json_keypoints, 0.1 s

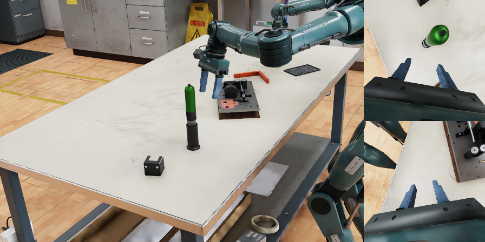R 438 -195 137, -24 41 -88, 86 51 0, 42. L 466 390 193, 12 21 -97, 89 -45 1, 66. Base. Camera -280 1661 776, 51 -75 -42, -84 -54 -7
{"right": {"points": [467.0, -244.0, 242.4, 411.3, -210.4, 136.9, 464.3, -178.7, 137.1]}, "left": {"points": [452.0, 365.4, 310.0, 504.7, 370.8, 194.0, 427.5, 409.4, 192.8]}, "base": [0.0, 0.0, 0.000]}

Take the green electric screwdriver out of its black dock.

{"right": {"points": [446.5, -291.6, 240.0, 387.6, -259.6, 135.2, 444.0, -225.8, 134.5]}, "left": {"points": [457.4, 371.6, 306.2, 509.8, 376.0, 190.1, 434.8, 418.7, 189.9]}, "base": [0.0, -0.2, 0.000]}
